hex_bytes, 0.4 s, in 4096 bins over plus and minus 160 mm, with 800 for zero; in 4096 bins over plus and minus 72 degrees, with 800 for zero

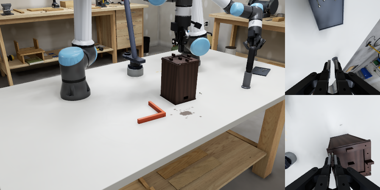R 187 305 1220, 0 100 0, 30 0 -95, 6. L 655 402 1478, -13 83 -54, 70 -30 -64, 10. Camera 544, 0 42 91, 100 0 0

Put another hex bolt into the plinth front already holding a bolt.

801800800800800800EC2C618367AB7108F9369E1F
